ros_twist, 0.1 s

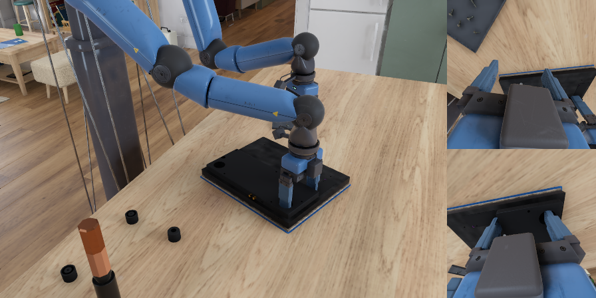R 626 -53 41, -1 0 -100, -21 -98 0, 93. L 494 217 91, 1 -1 -100, 86 -50 1, 94. Base. Camera 925 -759 638, -51 69 -52, 82 58 -4

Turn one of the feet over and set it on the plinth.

right_twist: {linear: {x: -0.001, y: -0.001, z: 0.024}, angular: {x: 0.00, y: 0.00, z: 0.00}}
right_gripper: {position: 0.093}
left_twist: {linear: {x: 0.000, y: 0.000, z: 0.000}, angular: {x: 0.00, y: 0.00, z: 0.00}}
left_gripper: {position: 0.094}
cmd_vel: {linear: {x: 0.000, y: 0.000}, angular: {z: 0.00}}
